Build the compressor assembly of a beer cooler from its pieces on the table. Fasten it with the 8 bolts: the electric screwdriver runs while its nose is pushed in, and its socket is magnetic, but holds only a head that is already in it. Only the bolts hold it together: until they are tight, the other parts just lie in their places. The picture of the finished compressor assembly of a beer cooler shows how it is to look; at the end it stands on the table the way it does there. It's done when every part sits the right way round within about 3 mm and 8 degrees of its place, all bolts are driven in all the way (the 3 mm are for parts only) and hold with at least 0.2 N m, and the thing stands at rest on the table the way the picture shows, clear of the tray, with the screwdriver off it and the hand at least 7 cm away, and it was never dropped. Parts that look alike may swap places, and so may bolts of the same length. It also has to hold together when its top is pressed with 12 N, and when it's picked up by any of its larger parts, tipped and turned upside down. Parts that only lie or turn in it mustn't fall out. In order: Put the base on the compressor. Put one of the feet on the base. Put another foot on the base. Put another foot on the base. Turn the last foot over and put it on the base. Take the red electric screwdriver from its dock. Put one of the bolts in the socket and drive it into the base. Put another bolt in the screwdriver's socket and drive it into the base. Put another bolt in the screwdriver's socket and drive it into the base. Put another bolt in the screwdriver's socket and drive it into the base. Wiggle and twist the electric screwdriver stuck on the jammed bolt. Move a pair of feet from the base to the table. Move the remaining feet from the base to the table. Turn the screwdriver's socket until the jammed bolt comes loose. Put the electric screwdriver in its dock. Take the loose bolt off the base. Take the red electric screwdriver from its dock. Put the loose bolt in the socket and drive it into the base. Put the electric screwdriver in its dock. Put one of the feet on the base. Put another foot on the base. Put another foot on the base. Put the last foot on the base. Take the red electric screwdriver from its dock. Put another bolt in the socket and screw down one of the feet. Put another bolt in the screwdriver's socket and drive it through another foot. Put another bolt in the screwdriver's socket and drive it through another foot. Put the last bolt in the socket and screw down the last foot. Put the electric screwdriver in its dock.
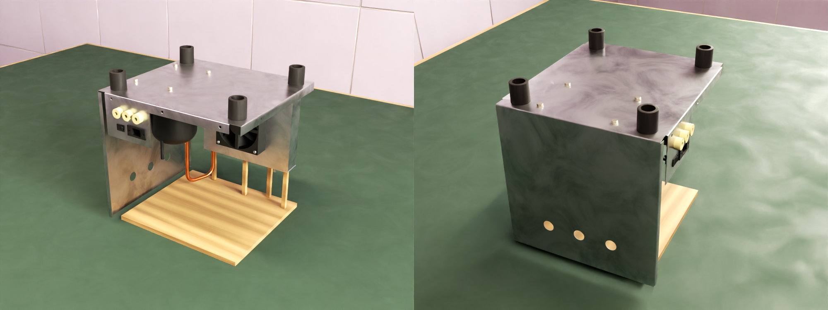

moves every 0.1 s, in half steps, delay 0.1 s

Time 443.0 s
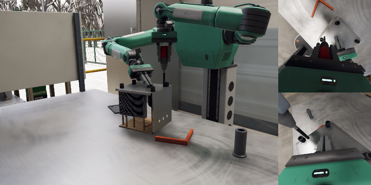C514 R511564527537553424410499456005e456524654 L528537531499600493400499507034e603497481

hold
hold
hold
hold
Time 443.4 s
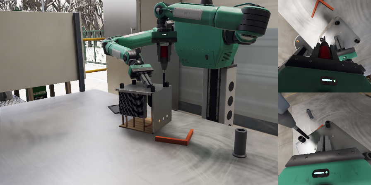C514 R511564527537553424410499456005e456524654 L528537531499600492400499507034e603497482

hold
hold
hold
hold
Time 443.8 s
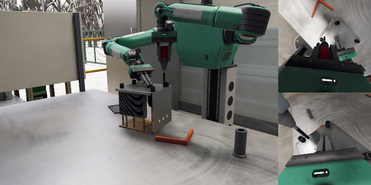C514 R511564527537553424410499456005e456524654 L528536531499600492400499507034e603497482

hold
hold
L499498501504500502514
L499500499501500501507
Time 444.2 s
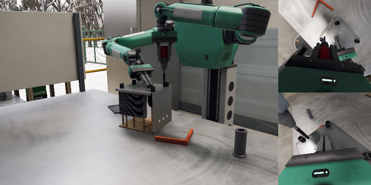C514 R511564527537553424410499456005e456524654 L528536531499600493400499507038e603497482

L499500499500500500500
L500504497499500499500
L499504496500500500517
L500502497500500500500
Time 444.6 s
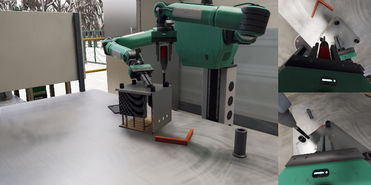C514 R512564527537553424410499456005e456524654 L528536531499600492400499507047e602497482

hold
hold
hold
hold
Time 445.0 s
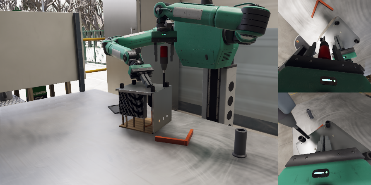C514 R512564527537553424410499456005e456524654 L528536531499600492400499507058e603497482

hold
hold
hold
hold
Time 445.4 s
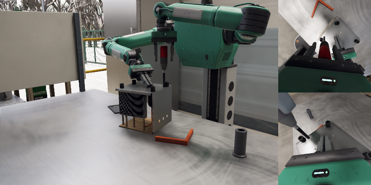C514 R512564527537553424410499456005e456524654 L528536531499600492400499507058e603497482

hold
hold
hold
hold
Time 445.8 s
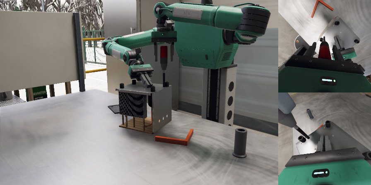C514 R512564527537553424410499456005e456524654 L528536531499600492400499507058e603497482

hold
hold
hold
hold
